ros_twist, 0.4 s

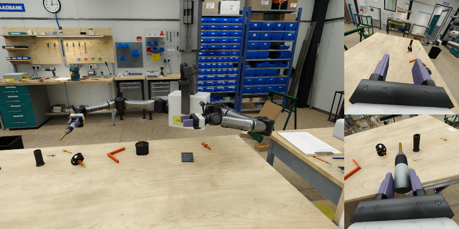R 443 -773 154, 88 35 -32, 37 -93 0, 37. L 512 112 310, 50 -87 1, -87 -50 0, 56. Base. Camera 1494 407 689, -89 -33 -32, -35 94 -1

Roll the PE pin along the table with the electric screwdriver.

right_twist: {linear: {x: -0.009, y: 0.000, z: 0.030}, angular: {x: 0.00, y: 0.01, z: 0.06}}
right_gripper: {position: 0.000}
left_twist: {linear: {x: 0.000, y: 0.000, z: 0.000}, angular: {x: 0.00, y: 0.00, z: 0.00}}
left_gripper: {position: 0.056}
cmd_vel: {linear: {x: 0.000, y: 0.000}, angular: {z: 0.000}}
